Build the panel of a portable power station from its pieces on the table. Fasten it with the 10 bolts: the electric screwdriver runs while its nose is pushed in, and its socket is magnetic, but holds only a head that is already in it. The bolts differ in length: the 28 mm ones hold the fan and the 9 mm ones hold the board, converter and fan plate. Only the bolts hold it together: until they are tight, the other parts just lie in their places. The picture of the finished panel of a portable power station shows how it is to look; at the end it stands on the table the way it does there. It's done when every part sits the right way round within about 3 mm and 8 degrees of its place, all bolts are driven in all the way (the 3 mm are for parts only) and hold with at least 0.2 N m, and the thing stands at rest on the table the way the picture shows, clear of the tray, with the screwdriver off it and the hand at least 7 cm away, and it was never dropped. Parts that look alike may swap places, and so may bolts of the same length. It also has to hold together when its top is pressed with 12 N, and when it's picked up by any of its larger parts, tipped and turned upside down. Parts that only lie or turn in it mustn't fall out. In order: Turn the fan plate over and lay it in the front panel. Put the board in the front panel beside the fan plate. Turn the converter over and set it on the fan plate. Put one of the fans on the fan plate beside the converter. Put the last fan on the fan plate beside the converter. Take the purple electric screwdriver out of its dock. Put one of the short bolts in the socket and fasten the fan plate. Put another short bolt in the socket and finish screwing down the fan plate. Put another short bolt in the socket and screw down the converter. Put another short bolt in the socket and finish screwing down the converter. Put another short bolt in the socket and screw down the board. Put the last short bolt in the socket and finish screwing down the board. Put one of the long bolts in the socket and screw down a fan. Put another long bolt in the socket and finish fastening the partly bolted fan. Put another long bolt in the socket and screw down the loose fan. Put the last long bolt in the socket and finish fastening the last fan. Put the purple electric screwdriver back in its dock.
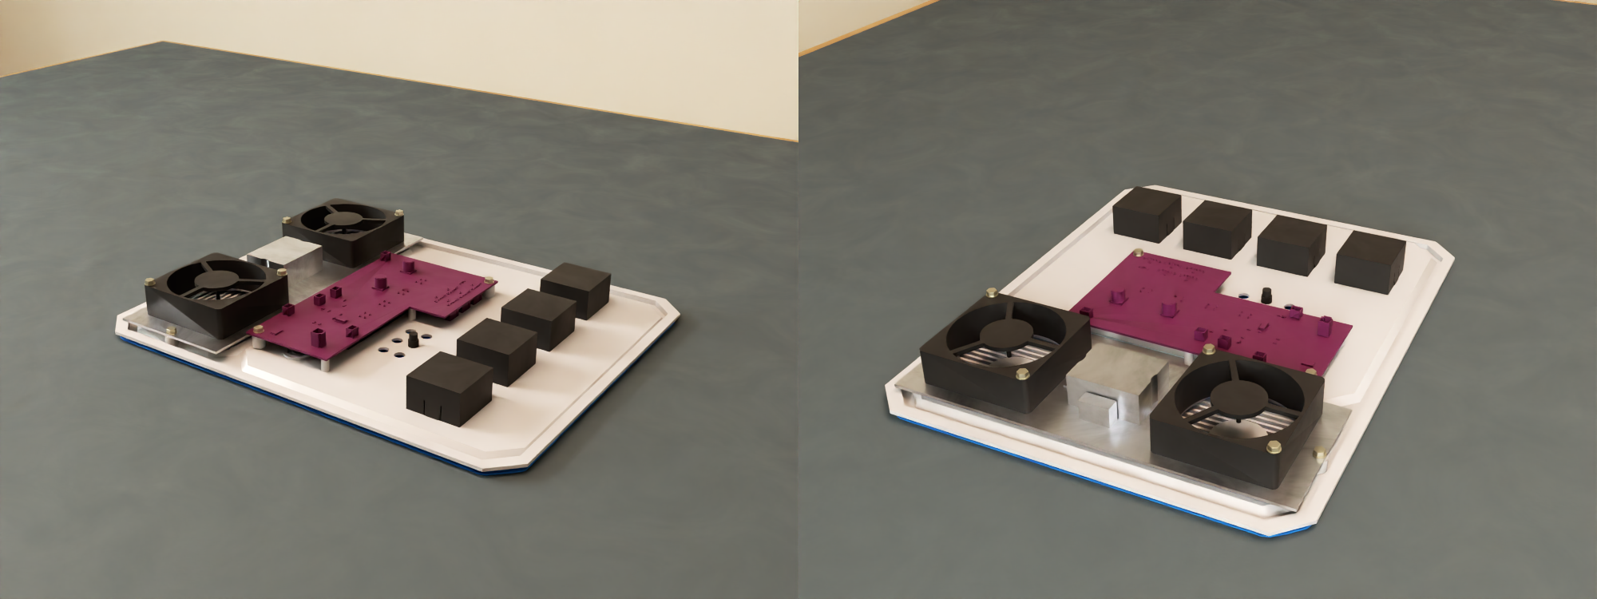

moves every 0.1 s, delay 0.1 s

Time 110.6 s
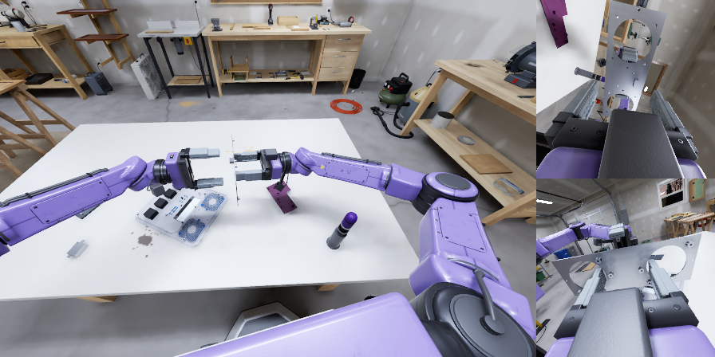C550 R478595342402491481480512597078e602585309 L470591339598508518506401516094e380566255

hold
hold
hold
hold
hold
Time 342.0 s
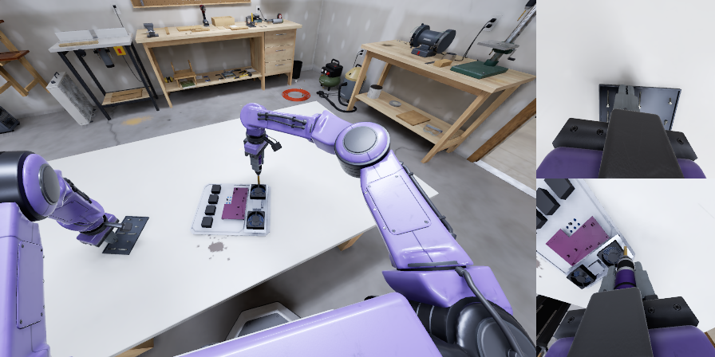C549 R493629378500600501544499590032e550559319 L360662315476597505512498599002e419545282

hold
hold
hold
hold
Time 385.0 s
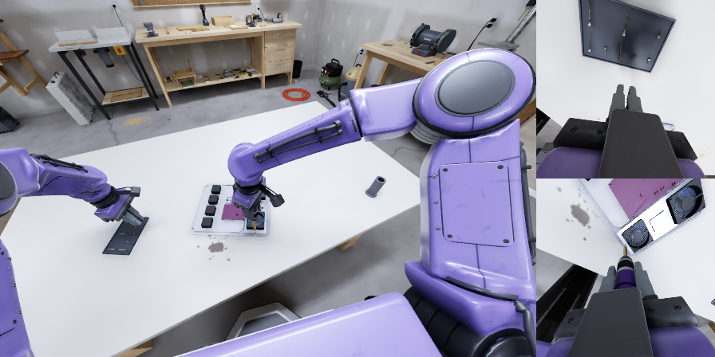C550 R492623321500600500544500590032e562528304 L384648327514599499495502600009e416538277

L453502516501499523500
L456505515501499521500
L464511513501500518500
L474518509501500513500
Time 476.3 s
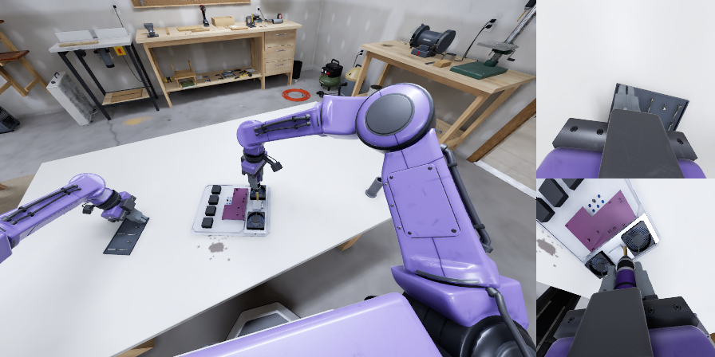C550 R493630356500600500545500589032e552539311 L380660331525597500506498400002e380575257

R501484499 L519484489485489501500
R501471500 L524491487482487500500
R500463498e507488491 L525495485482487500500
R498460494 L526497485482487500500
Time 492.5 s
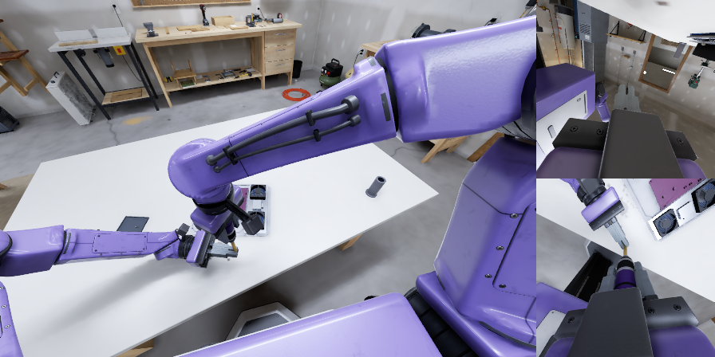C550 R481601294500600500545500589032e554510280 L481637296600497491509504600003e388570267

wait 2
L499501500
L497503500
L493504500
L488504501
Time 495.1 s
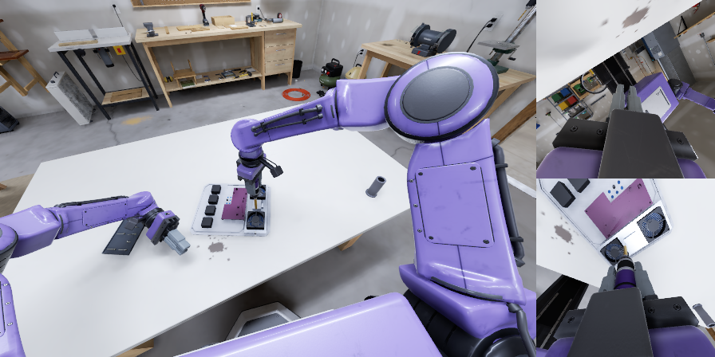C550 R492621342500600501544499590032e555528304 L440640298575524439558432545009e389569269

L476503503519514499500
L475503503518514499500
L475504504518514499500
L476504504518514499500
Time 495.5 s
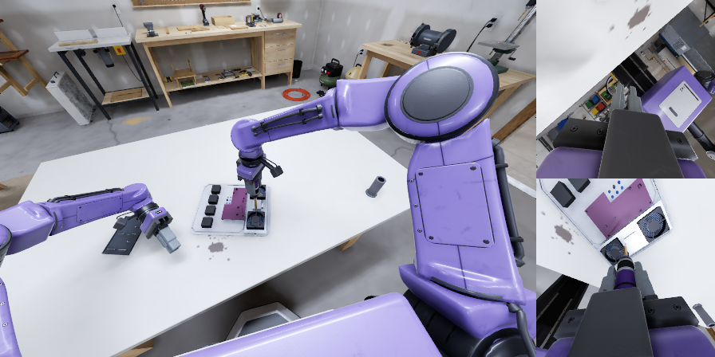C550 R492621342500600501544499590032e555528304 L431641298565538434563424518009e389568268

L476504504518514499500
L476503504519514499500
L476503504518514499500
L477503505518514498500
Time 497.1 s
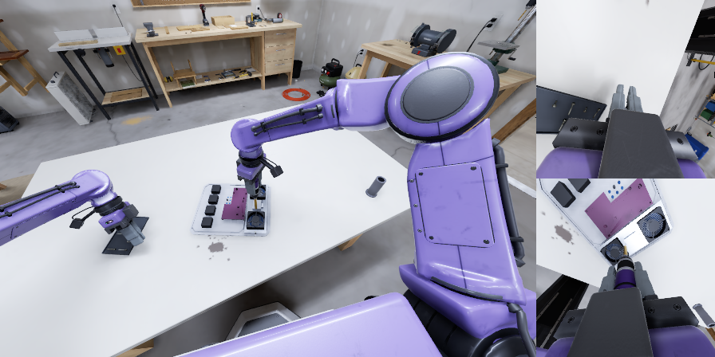C550 R492621342500600501544499590032e555528304 L397647304529587461534453419009e377565249

L477502507519514499500
L478502507518514499500
L478502507518514499500
L478503507518513499500
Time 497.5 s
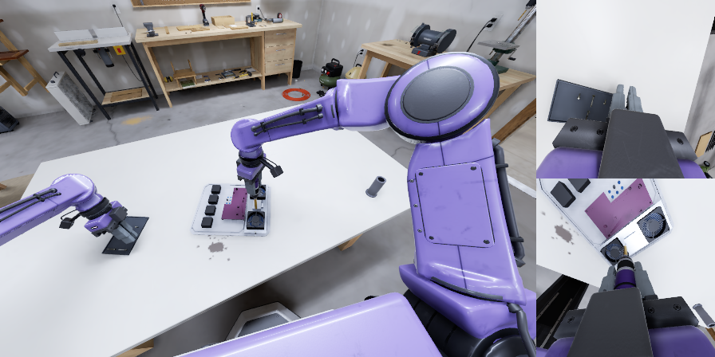C550 R492621342500600501544499590032e555528304 L388648307525594478518473406009e374567241

L478508507517513499500
L480514506516512499500
L486519504512508499500
L493520502
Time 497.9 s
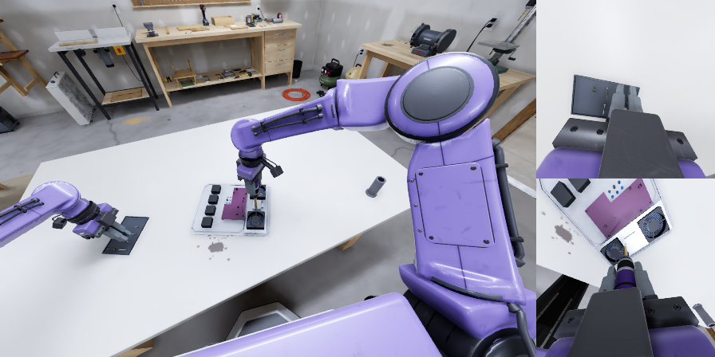C550 R492621342500600501544499590032e555528304 L380651309524597493502493400009e372570235

R501499500 L498516500502501500500
hold
hold
hold
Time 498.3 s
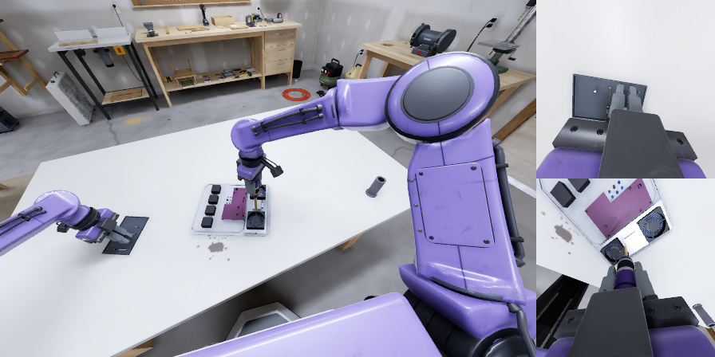C550 R492621342500600501544499590032e555528304 L378657310525597498498498400009e372572235

hold
hold
hold
L501500500
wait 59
R500500500
R500504499
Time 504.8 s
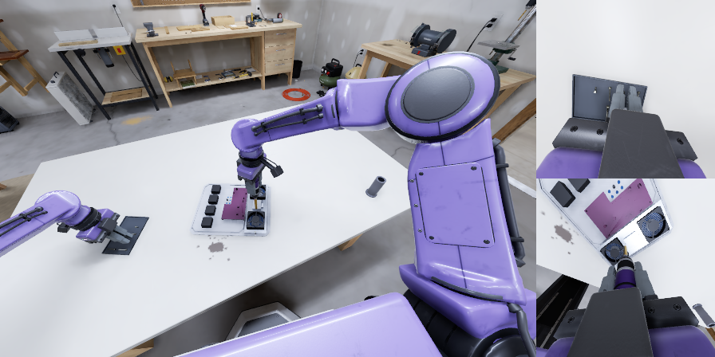C550 R492621342500600501544499590032e555528304 L378657310525597498498499400009e372572235

R500507499
R500509499
R500508500
R500506500
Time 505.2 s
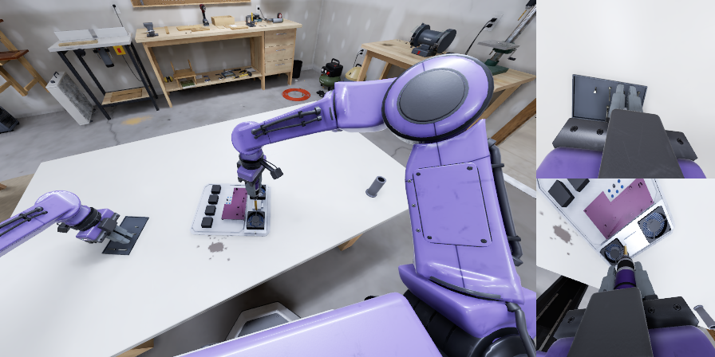C550 R492623342500600501544499590032e554529304 L378657310525597498498499400009e372572235

R501505500
R501503499
R501502499
hold
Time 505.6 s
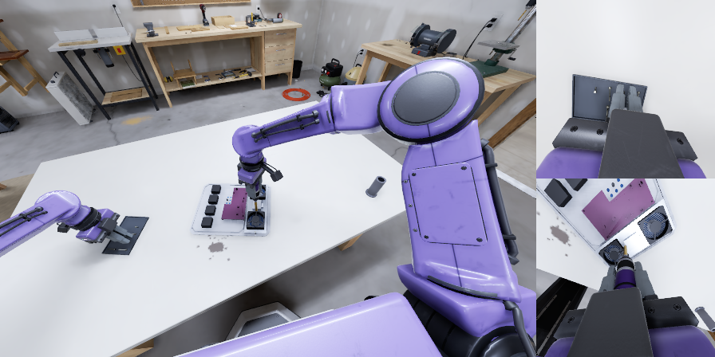C550 R492626342500600501544499590032e554530305 L378657310525597498498499400009e372572235

hold
hold
hold
hold
hold
hold
hold
hold
R500499500
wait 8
R500501500
R500503500
R501503500
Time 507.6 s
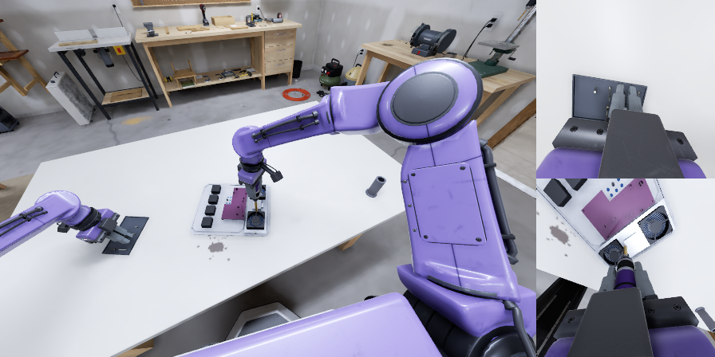C550 R492626342500600501544499590032e553530305 L378657310525597498498499400009e372572235

hold
hold
hold
hold
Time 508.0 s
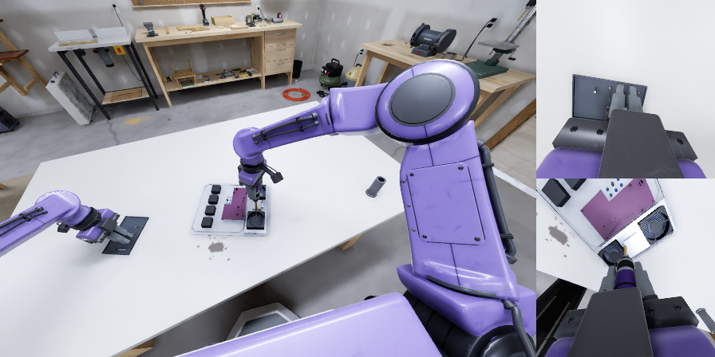C550 R492627342500600501544499590032e553530305 L378657310525597498498498400009e372572235

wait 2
R500500500
R500502500
R500505500
R500506499
R500507499
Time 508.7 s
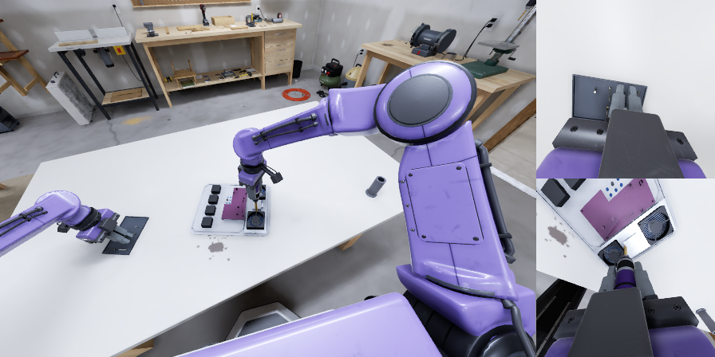C550 R492628342500600501544499590032e553530305 L378657310525597498498499400009e372572235

hold
R501504500
R501503500
hold
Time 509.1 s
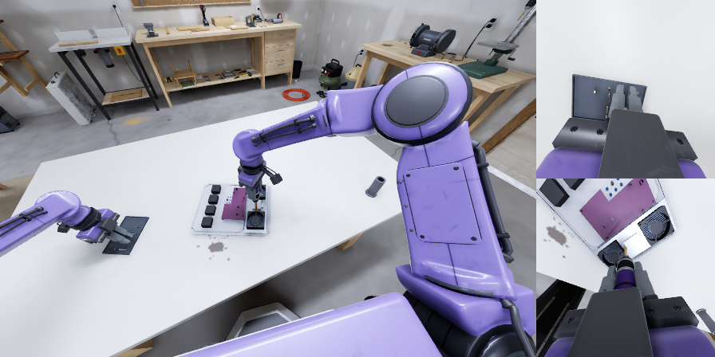C550 R492629342500600501544499590032e552531306 L378657310525597498498499400009e372572235

hold
hold
hold
Re491495495
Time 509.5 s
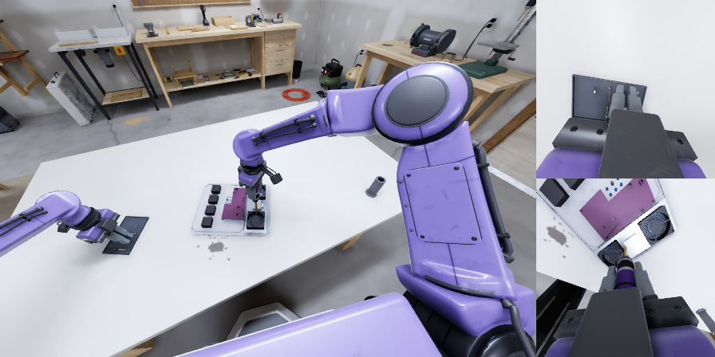C550 R492629342500600501544499590032e553531306 L378657310525597498498499400009e372572235

R501504500
R500505500
hold
hold
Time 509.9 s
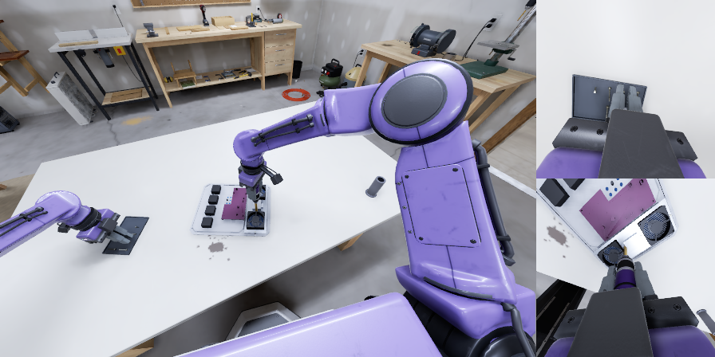C550 R492629343500600501544499590032e550529304 L378657310525597498498499400009e372572235

hold
R501505500
hold
hold
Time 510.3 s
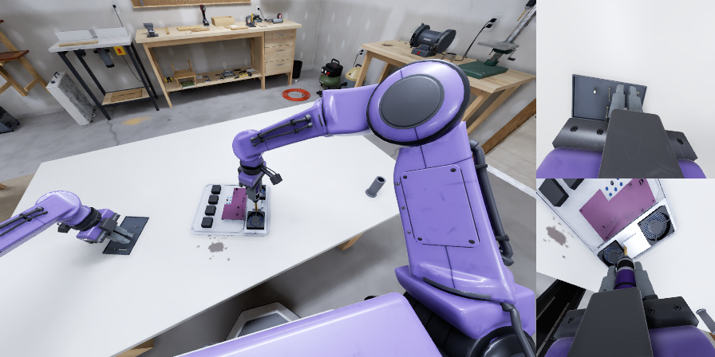C550 R492629343500600501544499590032e550529304 L378657310525597498498499400009e372572235

hold
R500505500
hold
hold
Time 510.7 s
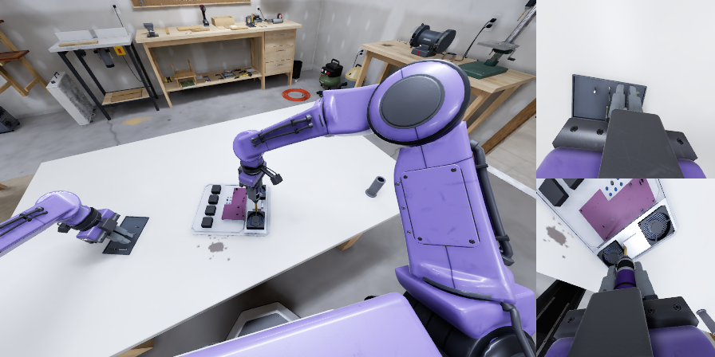C550 R492629343500600501544499590032e550530304 L378657310525597498498499400009e372572235

hold
R501505500
hold
hold
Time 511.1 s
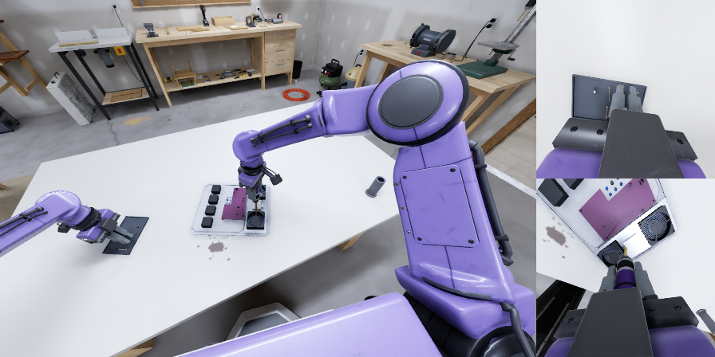C549 R492629343501600501544499590032e550530304 L378657310525597498498499400009e372572235

R500505500
hold
hold
hold
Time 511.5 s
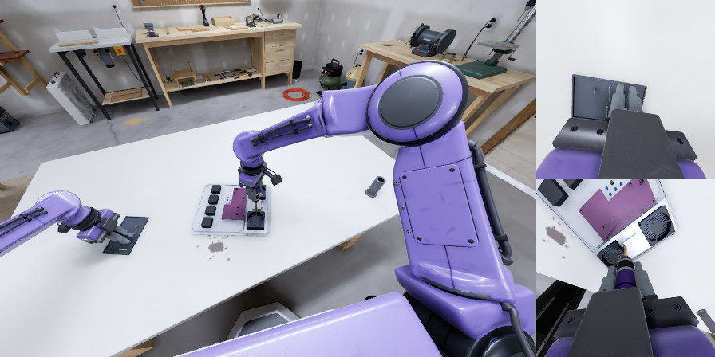C550 R492630343500600501544499590032e550530305 L378657310525597498498499400009e372572235

hold
R501505500
hold
hold
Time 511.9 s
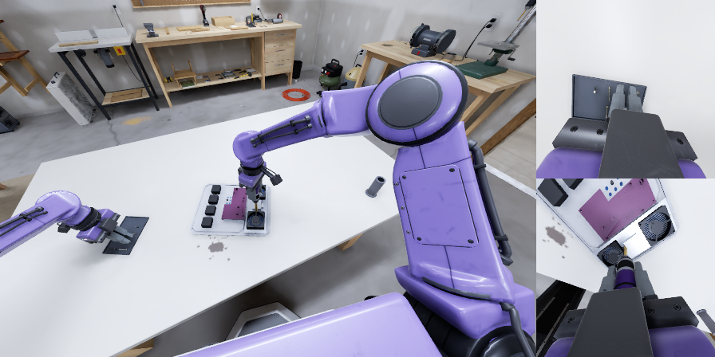C550 R492630343500600501544499590032e550530305 L378657310525597498498499400009e372572235

hold
R500505500
hold
hold
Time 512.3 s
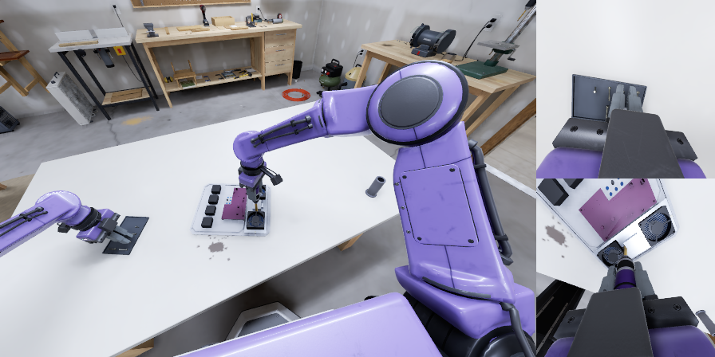C550 R492630343500600501543499590032e550530305 L378657310525597498498499400009e372572235

hold
hold
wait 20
L500503501
L500508501
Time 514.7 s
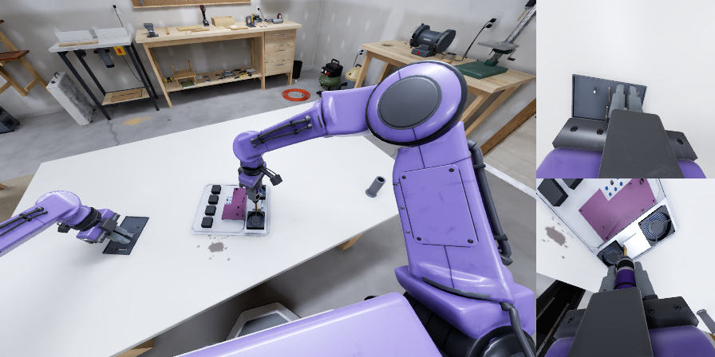C549 R492630343500600501544499590032e550530305 L378657310525597498498499400009e372572235

L501512501
L501514501
L501512500e500506503
L501510501500499500500
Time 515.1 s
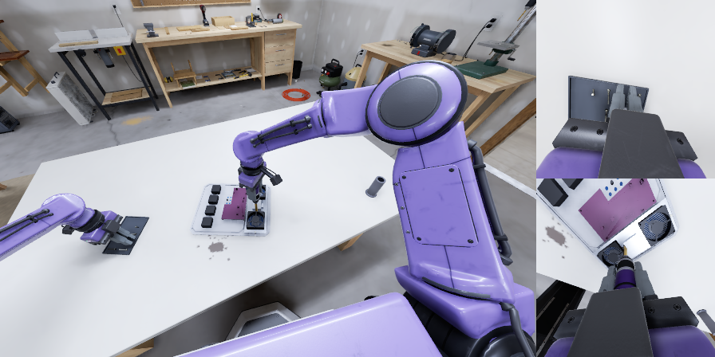C550 R492630343501600501544499590032e550530305 L379661310525597498498498400009e372573236

hold
L500503501
hold
hold
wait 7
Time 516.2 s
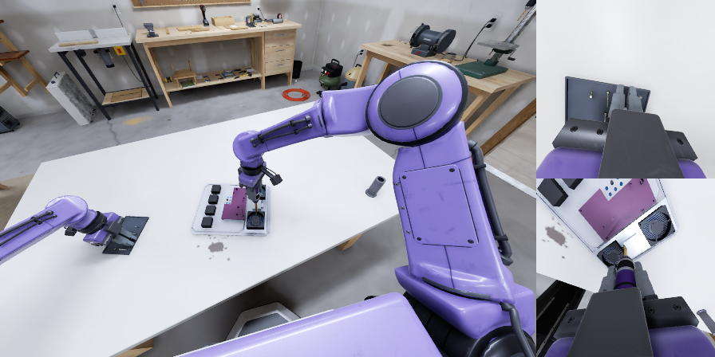C549 R492630343500600501544499590032e550530305 L379662310525597498499499400009e372574237

L500501500500500500497
hold
L500501500500500500497
hold
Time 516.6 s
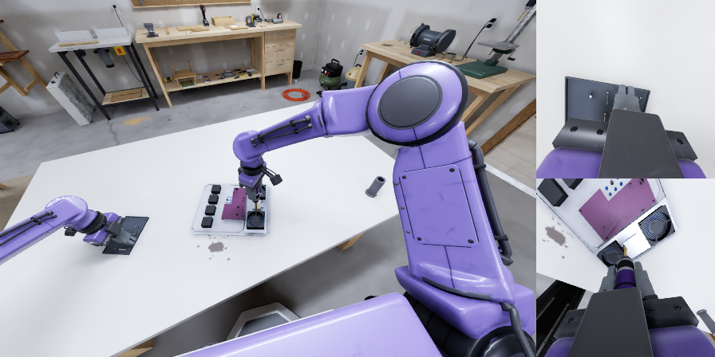C549 R492630343500600501544499590032e550530305 L379662310525597499499499400002e372574237

R500506500
L500501501499500500507
R500505500
hold
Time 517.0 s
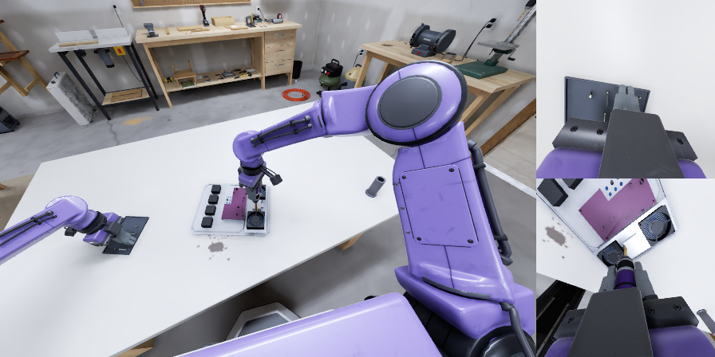C549 R492630343501600501544499590032e550530305 L379662310525597498499498400002e372574237

hold
hold
hold
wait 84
R501503500 L500494501
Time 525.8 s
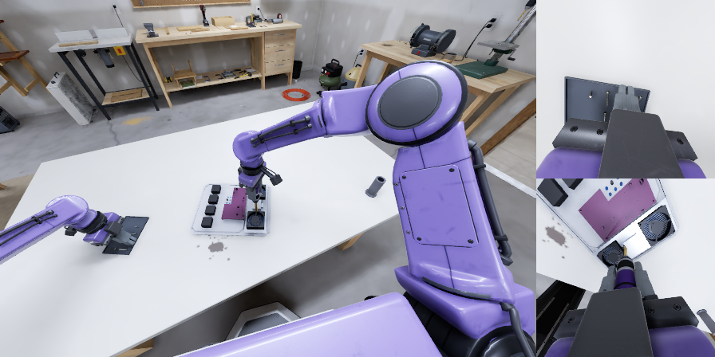C549 R492630343500600501544499590032e550530305 L379662310525597498499498400002e372574237

R500499500 L500483500
R500493500 L505477499496497500500
R500486499 L513478496490493500500
R500477499 L520485494485489501500
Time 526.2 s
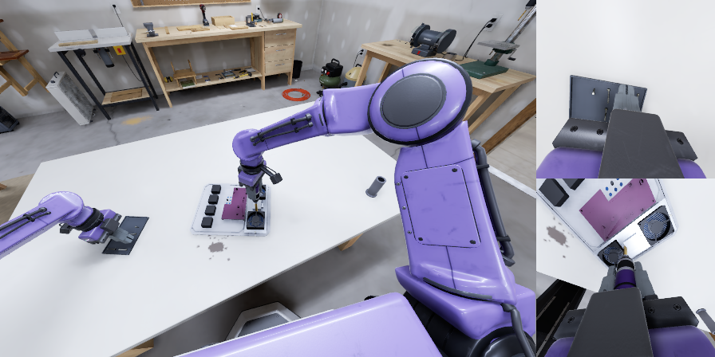C550 R492628342501600501544499590032e550529304 L380657309525597496501496400002e372573235

R500464500 L523491492483487501500
R499461494 L524495492482487501500
R496461484 L524497492482487501500
R493468468 L523497492482487501500e508496522
